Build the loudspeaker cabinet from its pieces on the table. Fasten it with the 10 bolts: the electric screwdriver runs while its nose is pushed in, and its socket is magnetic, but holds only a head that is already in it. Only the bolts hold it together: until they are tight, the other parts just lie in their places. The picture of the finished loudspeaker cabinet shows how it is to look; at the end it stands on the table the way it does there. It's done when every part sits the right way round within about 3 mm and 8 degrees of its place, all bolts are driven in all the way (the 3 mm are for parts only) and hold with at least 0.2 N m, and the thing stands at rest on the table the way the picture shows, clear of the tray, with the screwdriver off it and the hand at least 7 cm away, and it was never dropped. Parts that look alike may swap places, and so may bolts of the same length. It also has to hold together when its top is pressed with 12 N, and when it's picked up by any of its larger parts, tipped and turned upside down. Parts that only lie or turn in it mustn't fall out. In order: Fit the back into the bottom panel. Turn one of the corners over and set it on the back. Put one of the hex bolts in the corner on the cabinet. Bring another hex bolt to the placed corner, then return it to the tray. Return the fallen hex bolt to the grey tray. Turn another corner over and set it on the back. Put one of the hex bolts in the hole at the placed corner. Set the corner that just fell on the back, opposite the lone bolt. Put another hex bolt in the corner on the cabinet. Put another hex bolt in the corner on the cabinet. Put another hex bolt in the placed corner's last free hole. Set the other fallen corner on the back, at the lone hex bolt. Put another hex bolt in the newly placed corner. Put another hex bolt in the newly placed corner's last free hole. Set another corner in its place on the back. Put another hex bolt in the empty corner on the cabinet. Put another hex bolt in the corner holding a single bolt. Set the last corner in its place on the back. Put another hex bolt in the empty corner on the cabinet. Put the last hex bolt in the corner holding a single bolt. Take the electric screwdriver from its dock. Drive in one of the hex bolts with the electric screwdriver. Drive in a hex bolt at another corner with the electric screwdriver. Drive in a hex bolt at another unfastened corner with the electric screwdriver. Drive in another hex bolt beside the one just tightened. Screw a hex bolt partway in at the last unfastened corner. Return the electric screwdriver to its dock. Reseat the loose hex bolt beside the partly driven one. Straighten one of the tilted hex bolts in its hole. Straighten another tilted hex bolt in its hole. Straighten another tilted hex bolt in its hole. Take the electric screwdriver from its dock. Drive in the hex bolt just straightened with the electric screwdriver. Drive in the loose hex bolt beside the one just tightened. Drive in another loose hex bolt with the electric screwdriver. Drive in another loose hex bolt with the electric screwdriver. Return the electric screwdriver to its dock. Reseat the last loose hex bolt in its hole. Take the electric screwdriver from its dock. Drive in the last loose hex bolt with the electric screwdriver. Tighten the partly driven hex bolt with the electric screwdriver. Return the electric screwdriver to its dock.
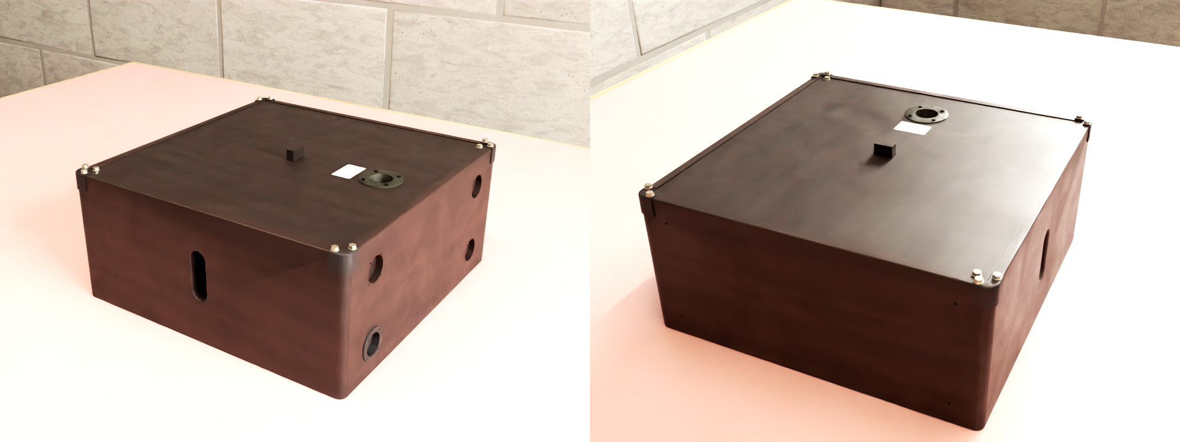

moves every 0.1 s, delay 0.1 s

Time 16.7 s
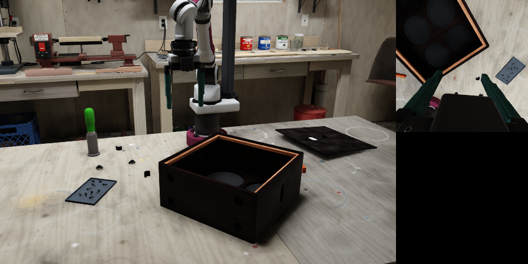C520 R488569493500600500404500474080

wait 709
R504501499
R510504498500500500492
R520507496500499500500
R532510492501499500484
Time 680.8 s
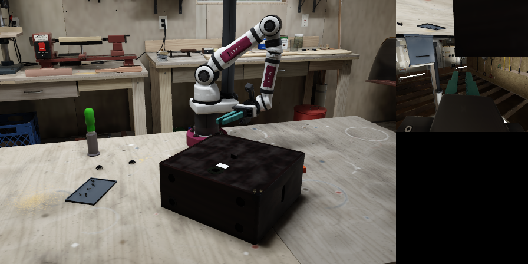C520 R514593531429509430569484429013

R483495483482512471503
R482494484480514470500
R482494486480515471500
R482494485480516473500
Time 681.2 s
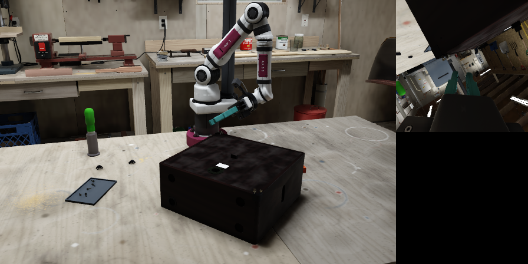C520 R507590524424523439539442429016

R482495484479517474503
R481496485479518474500
R480496487479519475500
R479496487479520476500
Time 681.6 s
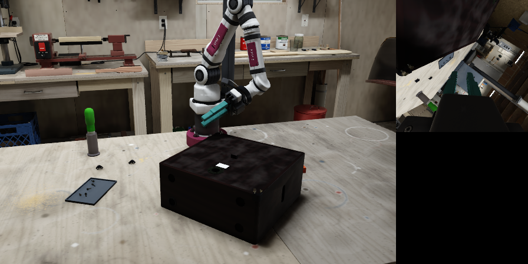C520 R499588517422538450493416447019

R478496486479522477504
R478496486479523478500
R478496487479523478500
R477497488479524480500
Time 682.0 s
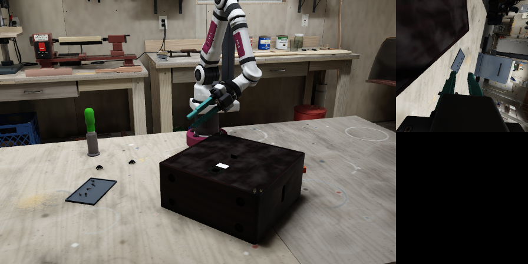C520 R490587511424552461450415484023

R477498489479525481500
R477499489480526481500
R477498489480527482500
R477498488480528483500
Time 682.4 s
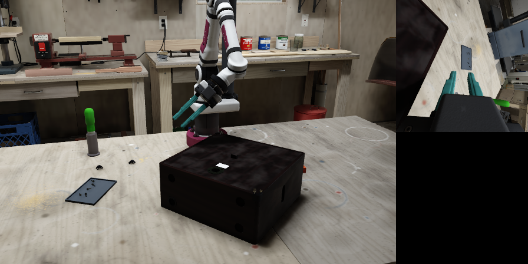C520 R480586506429564472430435530023

R477499489481529484500
R476501490482530485500
R476502491482530485500
R477503492482530486500
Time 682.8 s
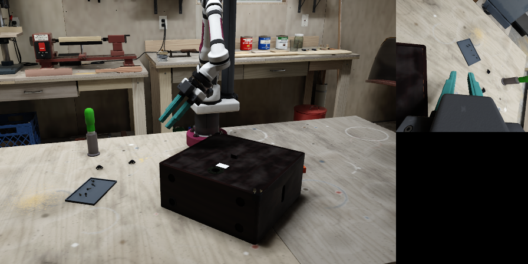C520 R469585502436575482441467573023

R476504491483531487500
R475505492484532488500
R474506493484532488500
R474508494485533489500
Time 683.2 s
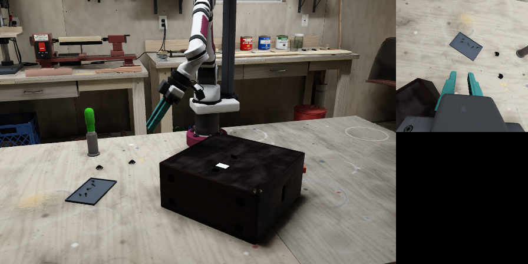C520 R459587498446584491479497598023

R474509495486533489500
R475510494486533490500
R474511493487534490500
R473513495488535491500
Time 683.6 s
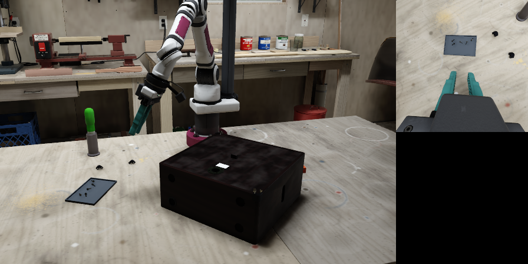C520 R447591496458591496530518594023

R472515496489535491500
R472517497490535491500
R472518497490535492500
R473522498491536492500
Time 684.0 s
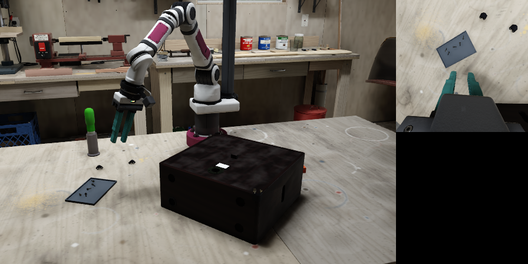C520 R436597494471596501575522562023

R474525500492536492500
R473528500493536492500
R472531499494536492500
R473537499495534493500
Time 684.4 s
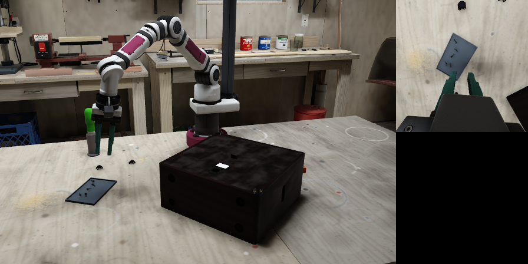C520 R424607494485599502598515511023

R475542499495532494500
R479542500496528494500
R483540500497523495500
R488532500498516497500
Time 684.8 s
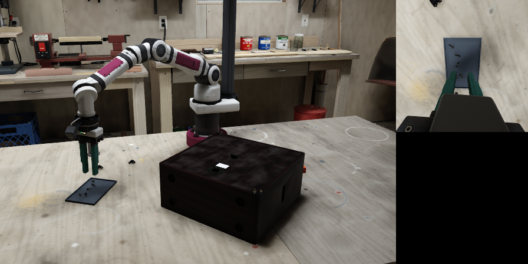C520 R413623494497600501593503463023

R492522500499510499500
R496512500
R499505500500501500500
hold
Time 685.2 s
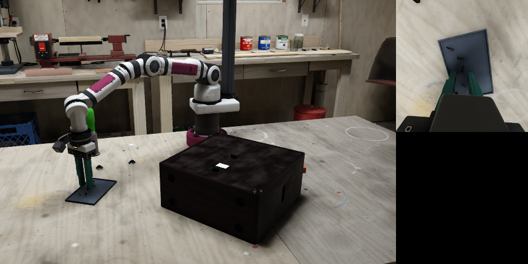C520 R410633494500600500585500448023

hold
hold
hold
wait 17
R500500500500501500489
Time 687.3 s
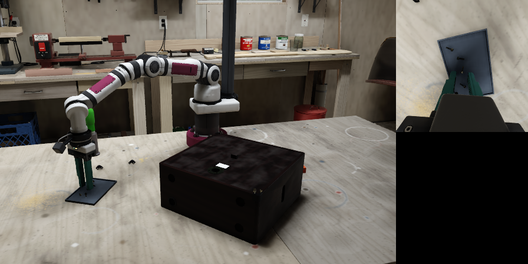C520 R410634494500600500585500448023

R500501500500503500500
R500503500500506500500
R499504500500507500500
R499505500500506500500
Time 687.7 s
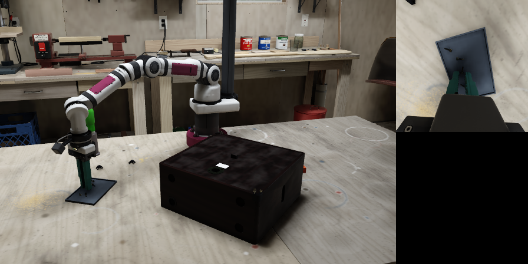C520 R410635494500600500582500442012

R499505500
R500504500
R500504500
R500503500
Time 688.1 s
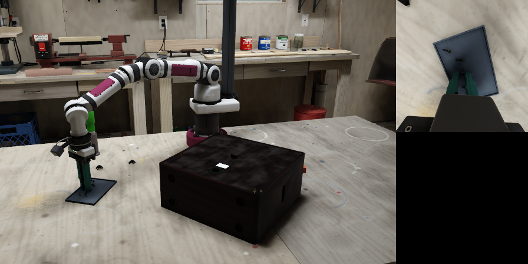C520 R410637494500600500579500439012

R500500500
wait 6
R500500500500501500488
hold
hold
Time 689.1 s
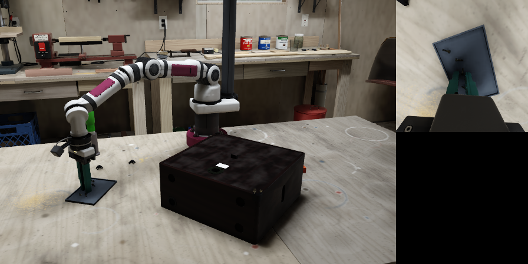C520 R410637494500600500579500439012

hold
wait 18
R500499500
R500497500
R501493500
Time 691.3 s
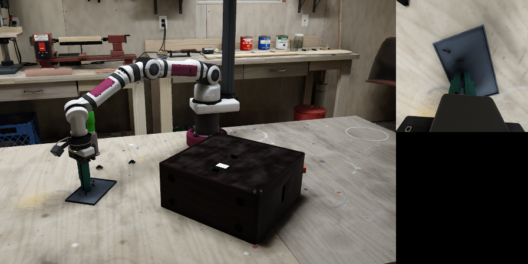C520 R410636494500600500579500439006

R501488500
R502483499499499500500
R505479499499497499500
R511474499498494497500
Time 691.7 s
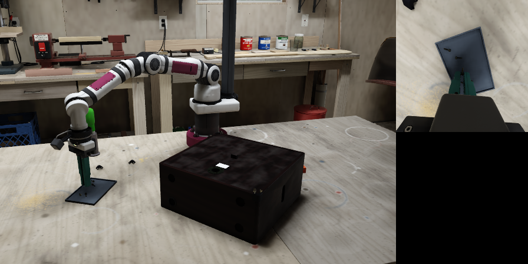C520 R410630493500600499580499440006

R521470500495488495500
R533469501493482492500
R544472504491477489500
R551476508489473487500
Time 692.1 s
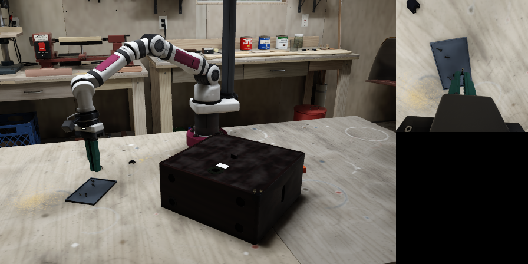C520 R421618494509599491590488458006

R555480511487471487500
R556483512486470486500
R555483512485470486500
R555482513484470485500
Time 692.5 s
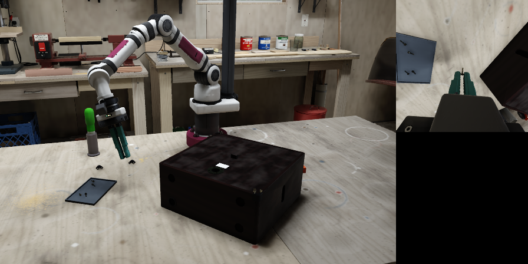C520 R444610498532593481595468503006

R554483516483470485500
R552485518482471485500
R552486519481471485500
R552486520481471485500
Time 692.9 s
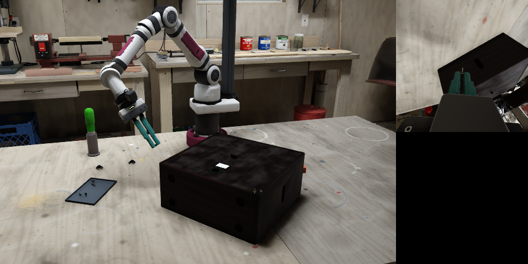C520 R467603505558578477576459551006

R552488523480472484500
R552489526479473482500
R551489529478474481500
R550490531477475481500
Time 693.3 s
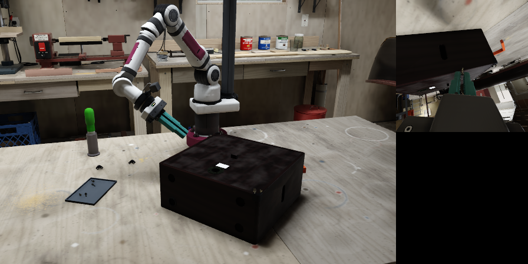C520 R490597515581556484539467586006

R549492532477477480500
R544495530479480481500
R533500526483484484500
R522503520488488488500
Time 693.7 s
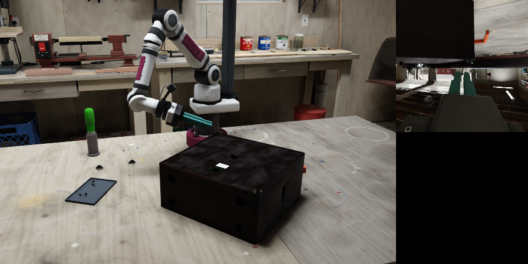C520 R510595528596529498504493600006

R512504511493493493500
R505504505497497497500
R502503502
hold
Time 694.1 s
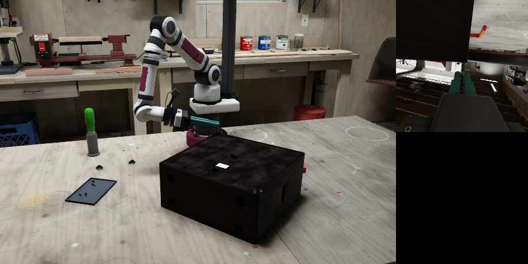C520 R514596532598520504495502600006

hold
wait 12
R499501500
R498502499501500500500
R498503499
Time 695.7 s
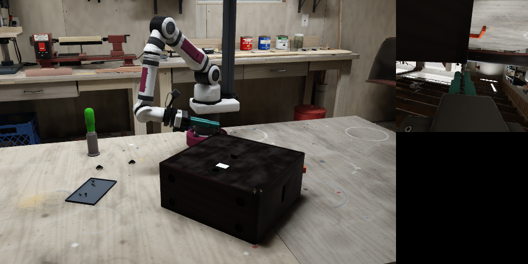C520 R514597532598520504495502600006

R498503500501500501500
R498503500501500501500
R499503499
R500502499
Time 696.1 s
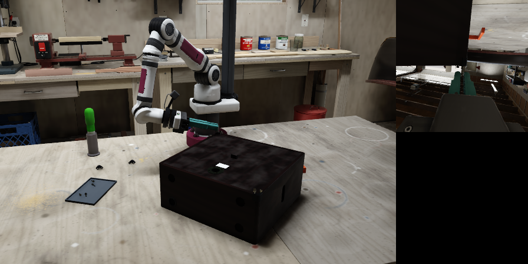C520 R513598532598521505495500600006

R500502499
R500502500
hold
R500500500
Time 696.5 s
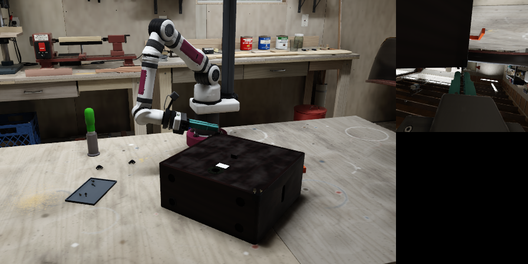C520 R513598532598520505495500600006

hold
hold
hold
hold
